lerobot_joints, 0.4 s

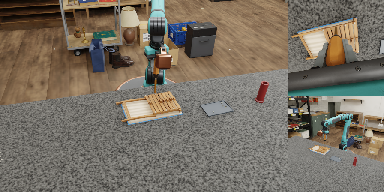R joints 35 -14 114 0 79 -19, 432 -258 193, 0 0 -100, 28 96 0, 31. Base. Camera 1378 -929 855, -69 43 -58, 53 85 0
{"j1.pos": 35.0, "j2.pos": -14.0, "j3.pos": 114.0, "j4.pos": 0.4, "j5.pos": 79.2, "j6.pos": -19.0, "grip.pos": 28, "forward.pos": 0.0, "left.pos": 0.0, "turn_left.pos": 0.0}

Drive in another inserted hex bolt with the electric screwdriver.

{"j1.pos": 35.0, "j2.pos": -14.0, "j3.pos": 114.2, "j4.pos": 0.5, "j5.pos": 79.1, "j6.pos": -19.0, "grip.pos": 19, "forward.pos": 0.0, "left.pos": 0.0, "turn_left.pos": 0.0}
